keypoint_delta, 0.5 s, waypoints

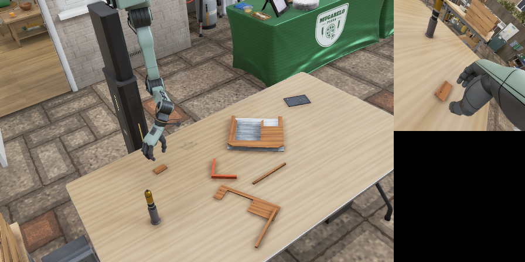R -333 1244 1373, 1 100 0, -70 0 -71, 57, tips 19 18 149, 28 94 150, 5 94 149, -16 95 146. Base. Camera 1331, -6 63 78, 100 10 0

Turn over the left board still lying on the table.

R483507503501500488494499510t500499501i500500500m500500500r500499500 B500500500
